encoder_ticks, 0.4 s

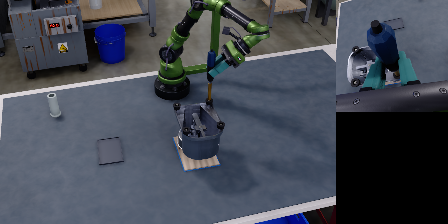R joints -48 24 -27 75 -85 134 -117, 383 53 342, -6 -78 -63, -100 8 0, 28. Camera 1641 -423 1209, -76 19 -62, 25 97 -2
1502,2322,1741,2904,1080,3568,722,28

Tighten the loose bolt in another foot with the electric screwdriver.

1502,2322,1743,2908,1082,3564,728,0
